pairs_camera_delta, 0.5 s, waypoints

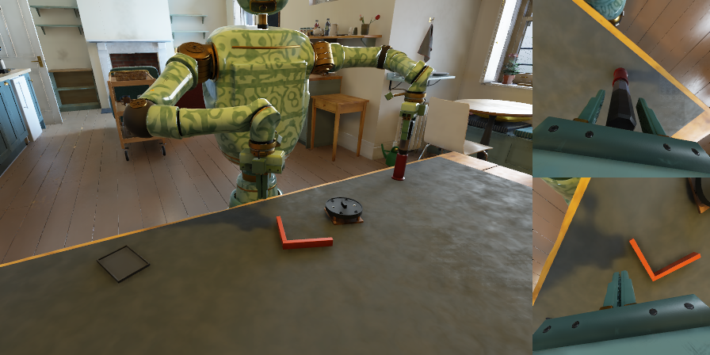R -9 44 820, 1 91 41, 97 9 -22, 2. L 517 -158 1101, 1 91 42, 64 -32 70, 56. Base. Camera 1252, -1 -91 -41

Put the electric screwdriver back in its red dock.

R: position x=+0 y=+0 z=+0 grip=+4 | L: position x=-13 y=-69 z=-30 rotation rx=+0.1 ry=+0.0 rz=+0.0
